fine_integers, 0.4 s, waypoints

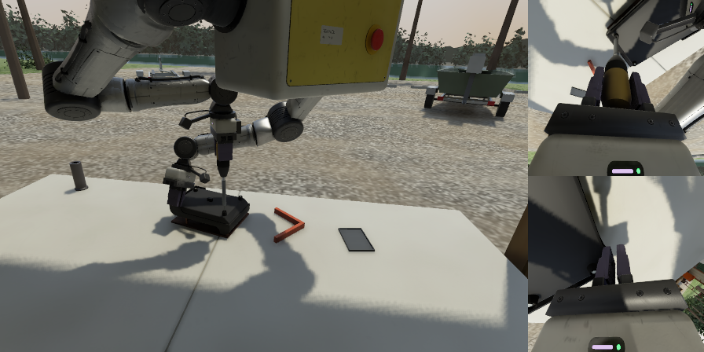R 388 140 844, -23 41 -89, -44 77 47, 7. L 256 37 1026, 0 0 -100, 95 -31 0, 37. Base. Camera -399 413 1287, 72 -57 -40, -61 -79 3
38846,14015,84382,7603,-28386,-7026,728,25577,3664,102560,-25380,-18467,0,3659,0,0,0

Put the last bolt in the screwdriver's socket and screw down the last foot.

38805,13920,83966,7586,-28367,-6951,905,25585,3662,102336,-25534,-18268,-50,2669,1,5,1
